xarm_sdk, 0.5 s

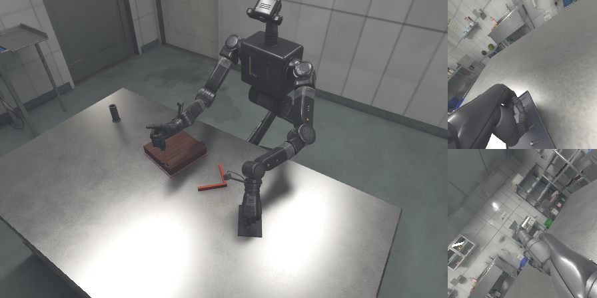R 762 20 238, 64 77 6, 77 -64 5, 0, tips 67 94 79, 22 48 75, 5 42 72, -11 39 70, -29 45 73. L 685 434 12, 4 3 -100, -77 -63 -5, 0, tips 18 -40 107, 19 -52 108, 6 -45 64, -10 -42 57, -22 -42 52. Base. Camera 1249 845 1059, -53 -51 -68, -69 72 1
right.set_servo_cartesian([761.7, 19.8, 237.8, 40.7, -85.3, -170.6])
right.set_gripper_position(0)
right.move_thumb(66.5, 94.1, 79.4)
right.move_index(22.0, 48.3, 75.1)
right.move_middle(5.0, 41.7, 72.0)
right.move_ring(-11.5, 39.5, 70.2)
right.move_little(-28.9, 45.0, 72.7)
left.set_servo_cartesian([684.5, 433.6, 12.3, -176.9, 0.0, -50.8])
left.set_gripper_position(0)
left.move_thumb(17.8, -39.6, 106.7)
left.move_index(19.1, -51.9, 107.9)
left.move_middle(6.4, -44.5, 64.1)
left.move_ring(-9.9, -42.4, 56.5)
left.move_little(-21.6, -41.8, 51.6)
base.move(0.0, 0.0, 0.0)

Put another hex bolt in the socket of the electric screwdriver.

right.set_servo_cartesian([762.3, 20.7, 234.2, 43.5, -85.5, -173.3])
right.move_thumb(64.6, 95.3, 79.3)
right.move_index(22.1, 48.0, 72.9)
right.move_middle(5.1, 43.1, 67.4)
right.move_ring(-11.7, 40.8, 66.5)
right.move_little(-28.9, 44.8, 71.7)
left.set_servo_cartesian([684.5, 433.5, 12.2, -176.9, 0.0, -50.9])
left.set_gripper_position(4)
left.move_thumb(17.8, -43.2, 105.3)
left.move_index(20.1, -47.8, 105.9)
left.move_middle(6.4, -44.0, 63.6)
left.move_ring(-9.8, -41.9, 56.5)
left.move_little(-21.2, -41.8, 51.3)
